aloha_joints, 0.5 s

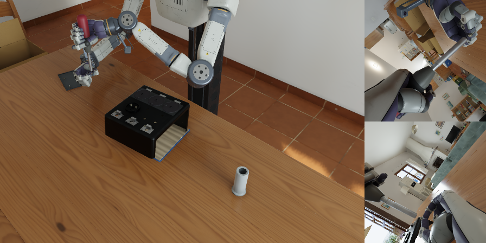R joints 8 23 -23 89 132 -33 -10, 542 -57 918, 1 98 17, 100 -1 0, 0, tips 18 39 106, 19 51 108, 6 45 63, -10 43 56, -22 42 51. L joints 44 16 -54 114 5 -53 -58, 596 -63 1079, 100 0 -6, 1 98 20, 0, tips 36 -60 105, 19 -34 73, 5 -35 74, -8 -28 70, -20 -27 69. Torso joints 705. Base. Camera 1078 919 1611, -55 -50 -66, -67 74 0
[0.761, 0.274, -0.946, 1.996, 0.080, -0.927, -1.005, 0.00, 0.036, -0.060, 0.105, 0.019, -0.034, 0.073, 0.005, -0.035, 0.074, -0.008, -0.028, 0.070, -0.020, -0.027, 0.069, 0.148, 0.402, -0.400, 1.559, 2.301, -0.571, -0.173, 0.00, 0.018, 0.039, 0.106, 0.019, 0.051, 0.108, 0.006, 0.045, 0.063, -0.010, 0.043, 0.056, -0.022, 0.042, 0.051, 0.705, 0.000, 0.000, 0.000]

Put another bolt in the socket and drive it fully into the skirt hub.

[0.764, 0.273, -0.945, 1.999, 0.089, -0.936, -1.005, 0.00, 0.034, -0.072, 0.098, 0.021, -0.043, 0.056, 0.006, -0.043, 0.051, -0.010, -0.042, 0.048, -0.023, -0.040, 0.048, 0.154, 0.404, -0.410, 1.570, 2.292, -0.556, -0.161, 0.00, 0.018, 0.042, 0.103, 0.020, 0.046, 0.105, 0.006, 0.045, 0.063, -0.010, 0.043, 0.056, -0.022, 0.042, 0.051, 0.706, 0.000, 0.000, 0.000]
